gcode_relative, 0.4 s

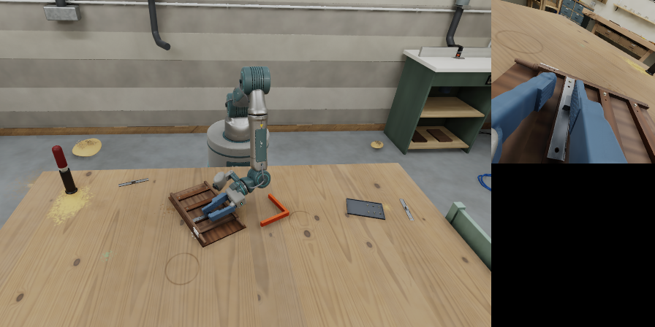R 619 -174 807, 42 -86 -31, -88 -46 10, 26. Base. Camera 1534 -145 1654, -82 10 -56, 10 99 3

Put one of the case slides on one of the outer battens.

G91 G1 X-1.0 Y-0.6 Z2.8 A0.0 B0.0 C0.0 S26.0
